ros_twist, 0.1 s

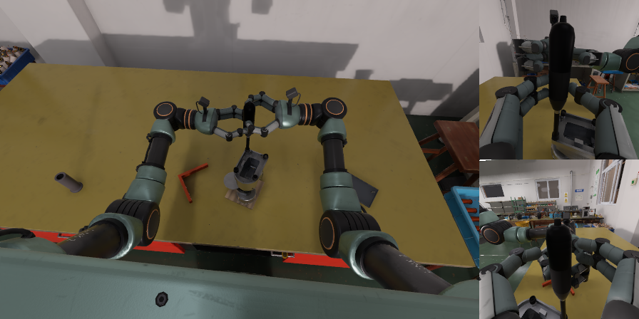R 544 33 370, -10 99 0, 99 10 0, 48, tips 0 -33 129, 12 32 131, -12 32 131. L 547 30 325, -3 -100 0, -100 3 0, 26, tips 0 21 145, 12 -22 146, -12 -22 145. Base. Camera 123 7 799, 54 5 -84, 10 -100 0

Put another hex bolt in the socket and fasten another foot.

right_twist: {linear: {x: 0.000, y: 0.000, z: 0.000}, angular: {x: 0.00, y: 0.00, z: 0.00}}
right_gripper: {position: 0.045}
right_thumb: {thumb_x: 0.000, thumb_y: 0.029, thumb_z: 0.000}
right_index: {index_x: 0.000, index_y: -0.031, index_z: 0.001}
right_middle: {middle_x: 0.000, middle_y: -0.031, middle_z: 0.001}
left_twist: {linear: {x: 0.000, y: 0.000, z: 0.000}, angular: {x: 0.00, y: 0.00, z: 0.00}}
left_gripper: {position: 0.011}
left_thumb: {thumb_x: 0.000, thumb_y: 0.000, thumb_z: 0.000}
left_index: {index_x: 0.000, index_y: 0.000, index_z: 0.000}
left_middle: {middle_x: 0.000, middle_y: 0.000, middle_z: 0.000}
cmd_vel: {linear: {x: 0.000, y: 0.000}, angular: {z: 0.00}}
